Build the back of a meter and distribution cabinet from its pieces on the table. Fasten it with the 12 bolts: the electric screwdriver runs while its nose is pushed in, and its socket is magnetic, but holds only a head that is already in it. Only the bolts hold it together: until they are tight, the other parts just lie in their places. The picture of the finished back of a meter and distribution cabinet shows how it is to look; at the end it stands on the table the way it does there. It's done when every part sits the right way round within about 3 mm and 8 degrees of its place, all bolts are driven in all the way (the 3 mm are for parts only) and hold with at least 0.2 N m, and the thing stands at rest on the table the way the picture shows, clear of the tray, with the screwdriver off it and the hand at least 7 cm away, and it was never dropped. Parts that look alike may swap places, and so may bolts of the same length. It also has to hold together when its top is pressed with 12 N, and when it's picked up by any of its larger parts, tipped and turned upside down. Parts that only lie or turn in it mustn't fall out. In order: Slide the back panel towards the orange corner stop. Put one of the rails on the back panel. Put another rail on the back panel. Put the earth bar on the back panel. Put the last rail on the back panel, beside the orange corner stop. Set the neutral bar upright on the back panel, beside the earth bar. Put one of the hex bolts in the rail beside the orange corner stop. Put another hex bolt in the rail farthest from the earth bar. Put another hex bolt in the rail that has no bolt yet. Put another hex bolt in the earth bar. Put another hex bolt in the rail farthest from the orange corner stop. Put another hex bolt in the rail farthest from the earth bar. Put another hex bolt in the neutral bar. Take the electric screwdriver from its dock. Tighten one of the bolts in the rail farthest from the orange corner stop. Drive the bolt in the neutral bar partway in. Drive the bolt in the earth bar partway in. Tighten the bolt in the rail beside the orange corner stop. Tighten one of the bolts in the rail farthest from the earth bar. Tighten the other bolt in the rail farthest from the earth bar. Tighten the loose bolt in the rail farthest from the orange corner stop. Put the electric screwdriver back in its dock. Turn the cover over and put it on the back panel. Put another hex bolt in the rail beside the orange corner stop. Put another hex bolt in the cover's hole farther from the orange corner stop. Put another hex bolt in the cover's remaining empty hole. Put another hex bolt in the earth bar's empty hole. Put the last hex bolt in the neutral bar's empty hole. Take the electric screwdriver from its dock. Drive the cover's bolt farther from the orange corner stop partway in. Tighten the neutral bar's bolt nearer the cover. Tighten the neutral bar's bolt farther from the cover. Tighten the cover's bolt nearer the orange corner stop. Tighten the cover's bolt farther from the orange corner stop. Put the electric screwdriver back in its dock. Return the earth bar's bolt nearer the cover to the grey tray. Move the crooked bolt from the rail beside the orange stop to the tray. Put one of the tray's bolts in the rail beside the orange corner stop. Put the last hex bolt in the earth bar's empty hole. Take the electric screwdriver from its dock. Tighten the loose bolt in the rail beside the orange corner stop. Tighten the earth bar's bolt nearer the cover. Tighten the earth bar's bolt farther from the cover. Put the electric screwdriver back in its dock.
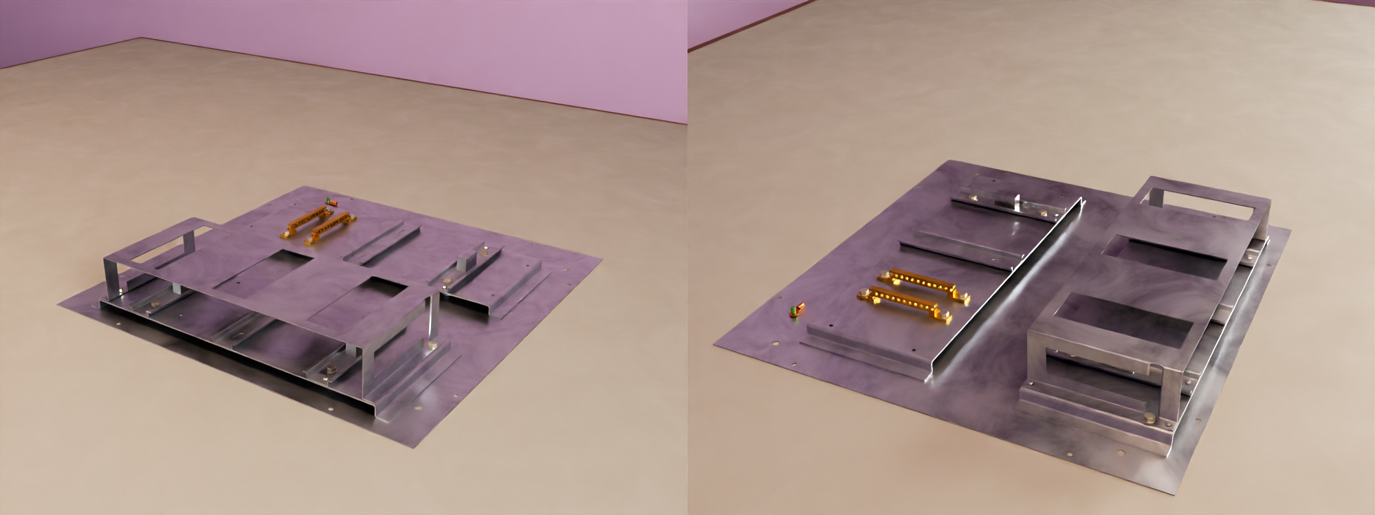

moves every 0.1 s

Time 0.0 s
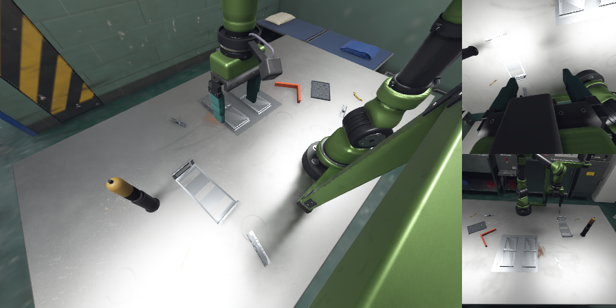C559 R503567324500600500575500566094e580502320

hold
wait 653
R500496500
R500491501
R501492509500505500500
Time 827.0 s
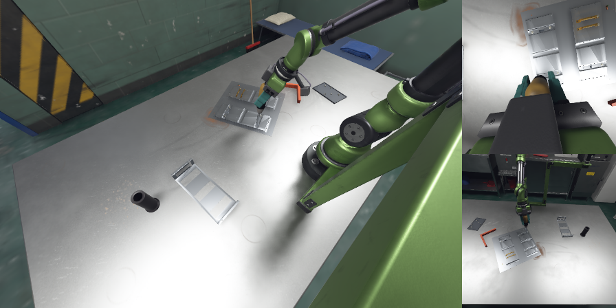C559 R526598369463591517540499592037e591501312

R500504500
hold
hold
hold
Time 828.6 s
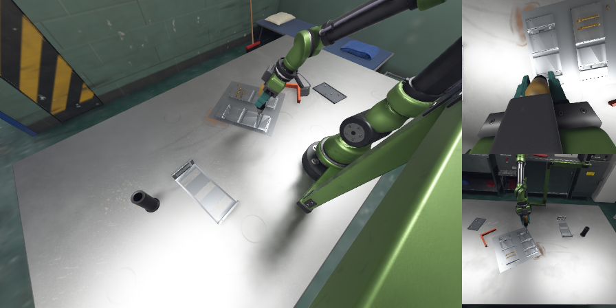C559 R526599369463591517539499592037e590501312

R501500500
R501499499
R501499499
R501499499
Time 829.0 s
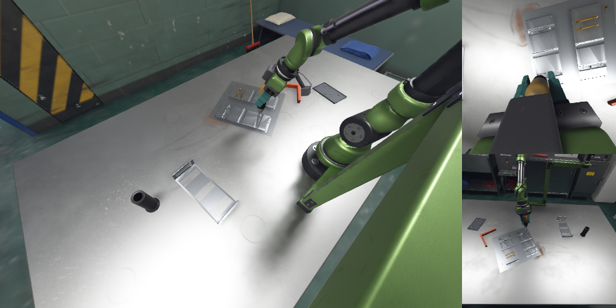C559 R526598369462591518539498592037e591501311

R501498500
hold
R500497500
hold
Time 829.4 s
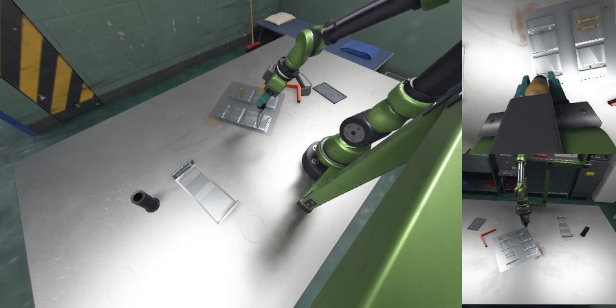C559 R526598369462591518539498592037e591501311

R501496500
R501495500
R500494500
R500493500
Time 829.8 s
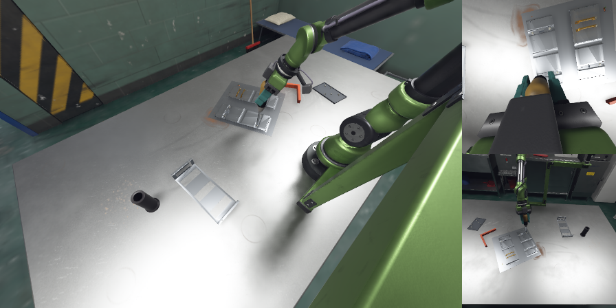C559 R526596369463591517539498592037e592502310

R500492501
R500493501
R500494500
hold
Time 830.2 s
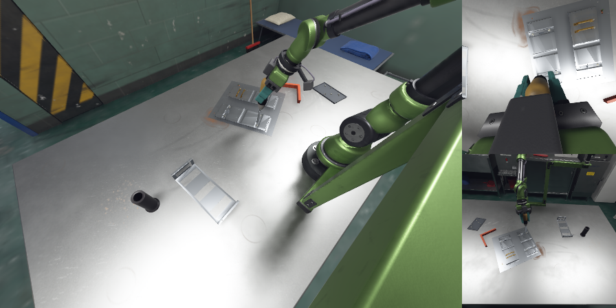C559 R526593369463591518539498592037e592502308

hold
hold
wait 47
R500499503500502500500
R501498506500506500500
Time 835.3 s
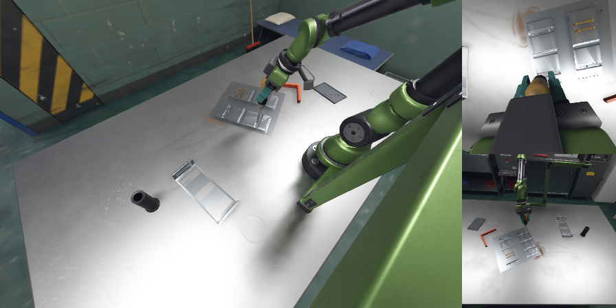C559 R526593370463591518541498591037e592502308

R504498511500511500500
R506497516500516500500
R507498523500521500500
R508499527500525500500
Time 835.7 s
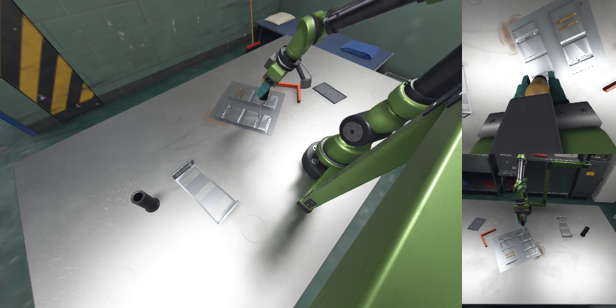C559 R529592377468591526561499579037e590502309

R508501524500524500500
R506501520501520500500
R505503512501513500500
R503505505500506500500
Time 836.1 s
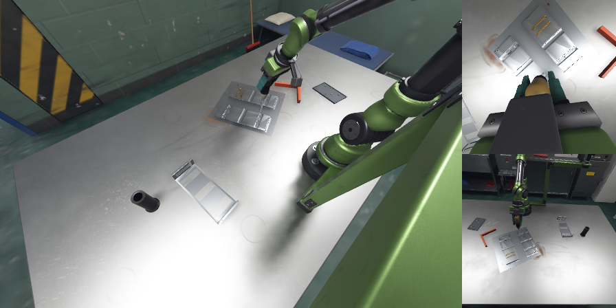C559 R532593385478591535582498558037e587501314

R501504502500502500500
hold
hold
hold
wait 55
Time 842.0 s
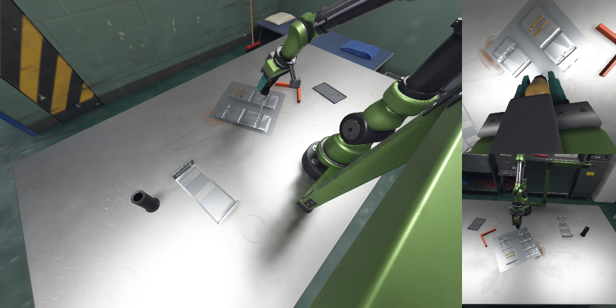C559 R532594386478591535583498556037e587501315

R501499499500502500500
R502499499500505500500
R503500498500508500500
R503501496500511500500
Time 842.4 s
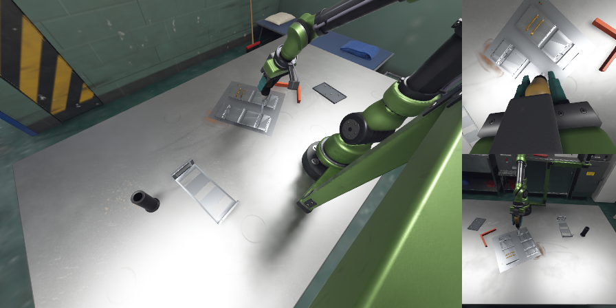C559 R533595385482591537588498548037e586501314

R503502497500509500500
R502502499500505500500
R500502499
R500501500500501500500
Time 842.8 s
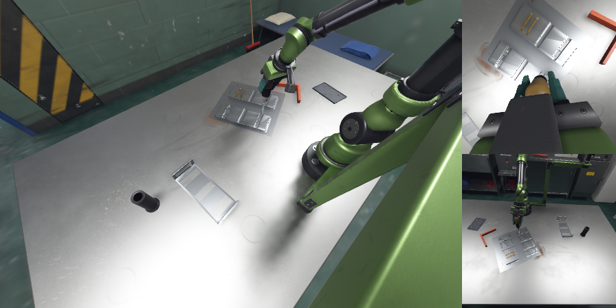C559 R534596385484591538591498542037e586501314

hold
hold
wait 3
R500499499
hold
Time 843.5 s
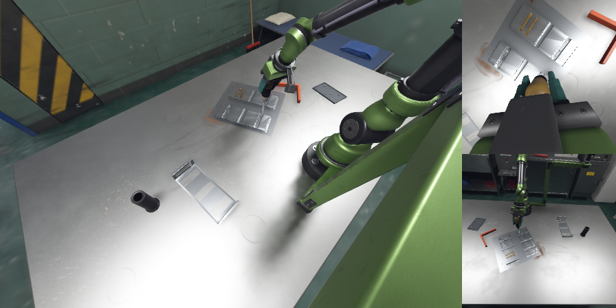C559 R534596385484591538591498542037e586501314

R499499499
hold
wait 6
R500500500
R500501500
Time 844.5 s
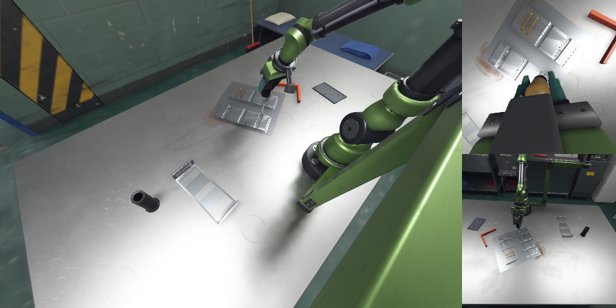C559 R533596384484591538591498542037e586501314

R500502500
hold
hold
R500500500
hold
